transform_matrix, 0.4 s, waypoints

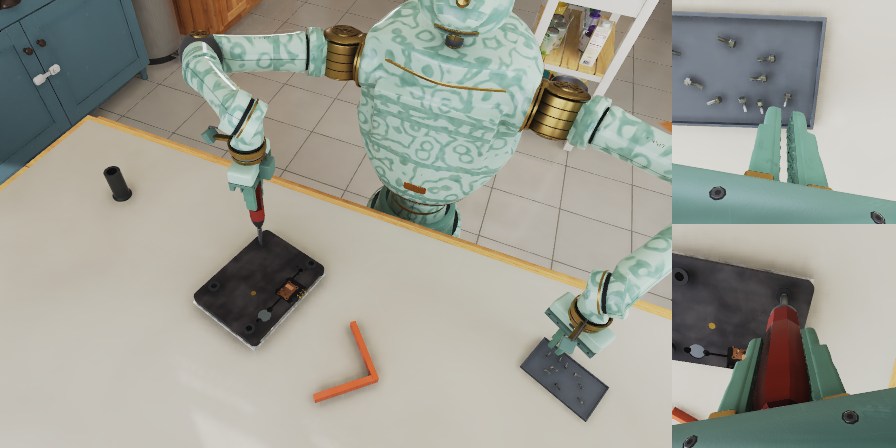R 479 -277 957, 0 0 -100, -98 -17 0, 30. L 457 397 800, 0 0 -100, -57 -82 0, 7. Base. Camera 1017 98 1671, -59 -21 -78, -39 92 4
right matrix: 0.175 -0.985 -0.005 0.479 -0.985 -0.175 0.001 -0.277 -0.002 0.005 -1.000 0.957; gripper: 0.030
left matrix: 0.820 -0.572 0.002 0.457 -0.572 -0.820 -0.002 0.397 0.003 0.000 -1.000 0.800; gripper: 0.007
base: 0.000 0.000 0.000

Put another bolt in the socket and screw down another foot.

right matrix: 0.175 -0.985 -0.003 0.478 -0.985 -0.175 0.002 -0.277 -0.003 0.003 -1.000 0.952; gripper: 0.020
left matrix: 0.820 -0.572 0.002 0.457 -0.572 -0.820 -0.002 0.396 0.003 0.000 -1.000 0.793; gripper: 0.009
